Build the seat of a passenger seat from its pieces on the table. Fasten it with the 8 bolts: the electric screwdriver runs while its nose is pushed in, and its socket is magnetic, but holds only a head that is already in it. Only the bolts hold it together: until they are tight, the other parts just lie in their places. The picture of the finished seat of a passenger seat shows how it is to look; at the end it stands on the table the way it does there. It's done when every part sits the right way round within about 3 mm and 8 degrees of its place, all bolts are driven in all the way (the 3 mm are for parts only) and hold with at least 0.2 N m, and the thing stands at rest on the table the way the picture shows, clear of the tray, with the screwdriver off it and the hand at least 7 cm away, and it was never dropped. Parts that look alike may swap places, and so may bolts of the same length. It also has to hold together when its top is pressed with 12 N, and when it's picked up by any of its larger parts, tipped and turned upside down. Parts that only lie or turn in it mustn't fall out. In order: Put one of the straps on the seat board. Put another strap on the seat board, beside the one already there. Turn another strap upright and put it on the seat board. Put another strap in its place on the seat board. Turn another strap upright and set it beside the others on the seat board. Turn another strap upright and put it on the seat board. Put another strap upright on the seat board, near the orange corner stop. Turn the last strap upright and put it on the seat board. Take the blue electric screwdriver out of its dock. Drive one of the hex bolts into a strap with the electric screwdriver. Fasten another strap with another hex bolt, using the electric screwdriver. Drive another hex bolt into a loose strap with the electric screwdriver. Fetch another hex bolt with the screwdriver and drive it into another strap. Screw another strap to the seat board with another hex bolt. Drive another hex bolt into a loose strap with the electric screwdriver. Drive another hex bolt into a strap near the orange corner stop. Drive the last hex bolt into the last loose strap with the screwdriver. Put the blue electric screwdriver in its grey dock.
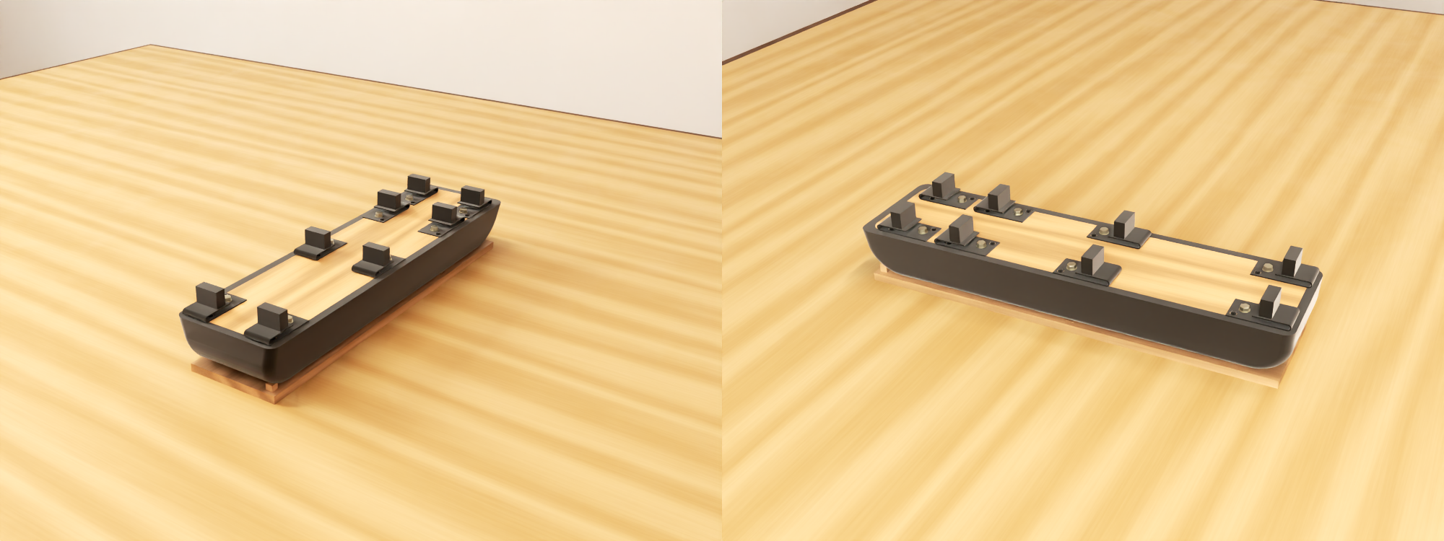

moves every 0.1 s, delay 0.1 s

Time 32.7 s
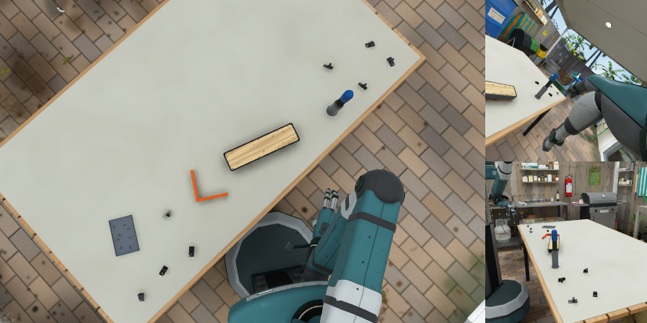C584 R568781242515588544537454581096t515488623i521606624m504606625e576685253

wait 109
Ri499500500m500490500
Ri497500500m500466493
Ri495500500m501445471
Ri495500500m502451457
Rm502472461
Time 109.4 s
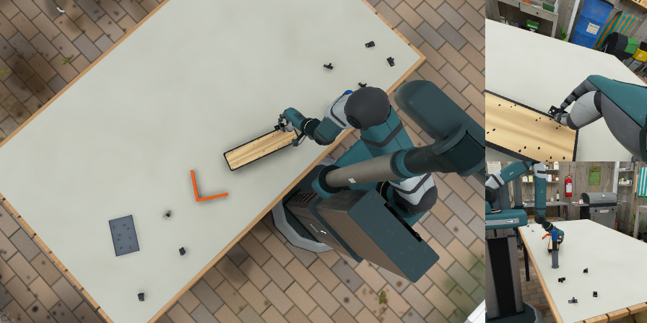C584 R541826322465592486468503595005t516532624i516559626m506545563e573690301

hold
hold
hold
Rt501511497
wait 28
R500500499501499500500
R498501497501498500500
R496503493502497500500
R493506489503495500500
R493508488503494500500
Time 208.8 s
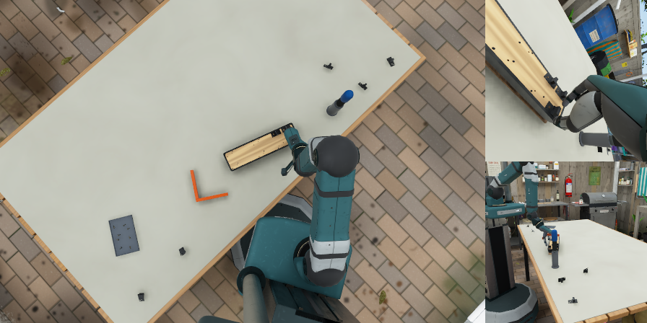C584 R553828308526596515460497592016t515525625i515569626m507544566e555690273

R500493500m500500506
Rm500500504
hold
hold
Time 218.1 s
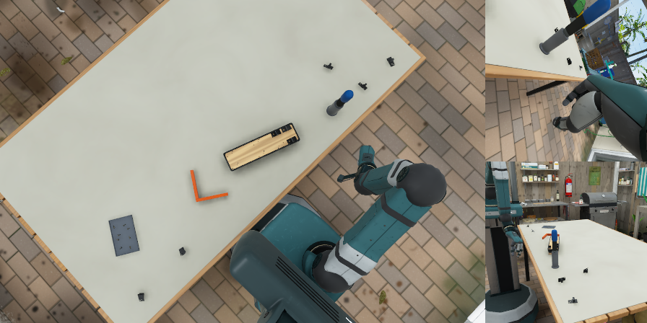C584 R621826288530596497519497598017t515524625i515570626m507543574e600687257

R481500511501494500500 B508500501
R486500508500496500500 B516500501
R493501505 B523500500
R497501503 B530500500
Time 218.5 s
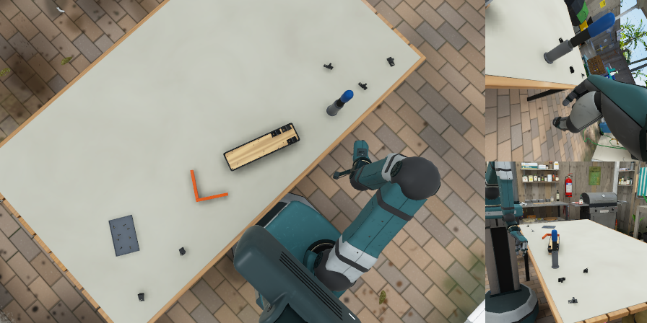C584 R616826294530595500512496599017t515524625i515570626m507543574e599687262

B537500500
R500500501500500500500 B544500500
B549500500
B554500500
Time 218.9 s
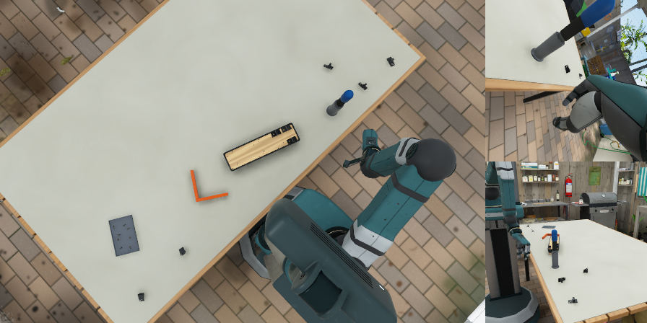C584 R626826306530596500512496599017t515524625i515570626m507543574e609688273

B559500500
B564500499
B567500499
B569500500
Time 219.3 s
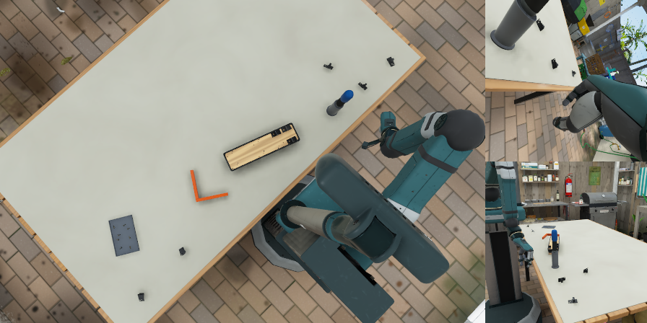C584 R644826323530596500512496599017t515524625i515570626m507543574e627687290

B571500500
B572500500
B573500500
B572500500
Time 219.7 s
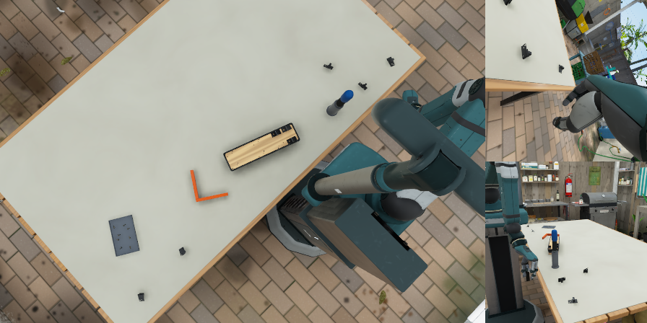C584 R667826344530596500512496599017t515524625i515570626m507543574e649687311

B571500499
B569500499
B566500499
B562500500
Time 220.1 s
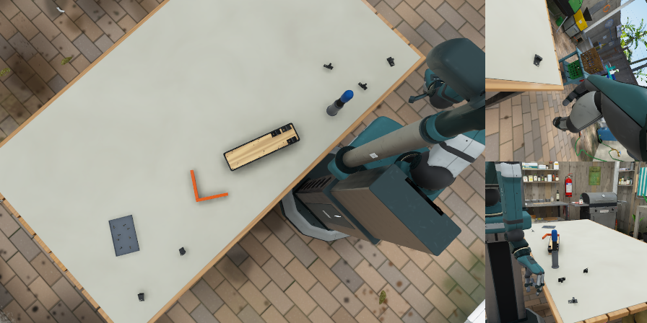C584 R689826365530596500512496599017t515524625i515570626m507543574e672687332

B558500500
B553500500
B548500500
B542500500
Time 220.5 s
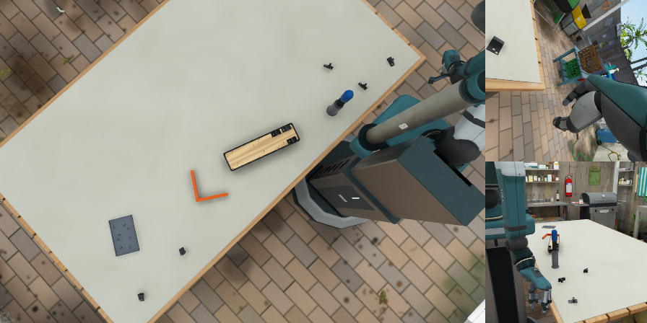C584 R707826383529596500512496599017t515524625i515570626m507543574e690687350

B535500500
B528500500
B521500500
B514500500
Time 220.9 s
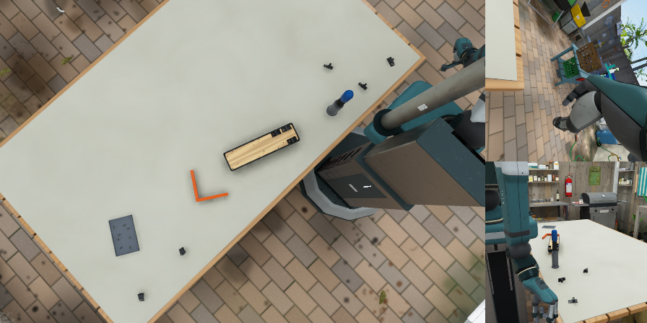C584 R719826394529596500512496599017t515524625i515570626m507543574e701687360

hold
R499499500 B501500504
R495499502500499500500 B500500515
R489500506500497500500 B500500528
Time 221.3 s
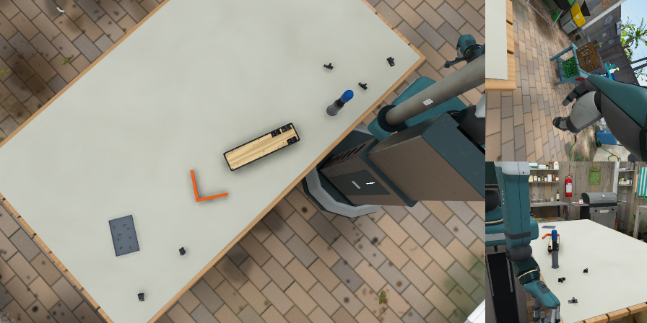C584 R721826396529596500512496599017t515524625i515570626m507543574e704687363

R483501509500495500500 B500500540
R480500508500495500500 B500500550
R480499507500495500500 B500500560
R482500506500495500500 B499500567
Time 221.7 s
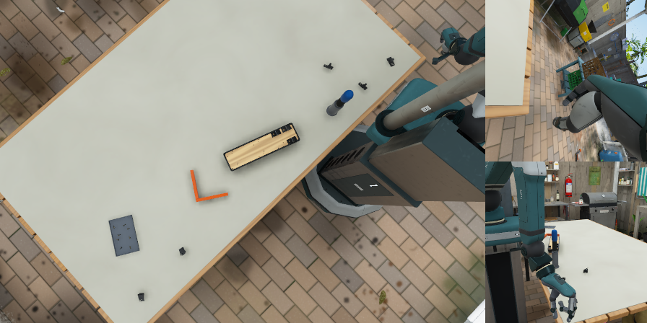C584 R703826405529596505494496600017t515524625i515570626m507543574e692688369

R484500505500496500500 B500500573
R486500503500497500500 B500500577
R490500501500497500500 B500500578
R493500500 B500500577
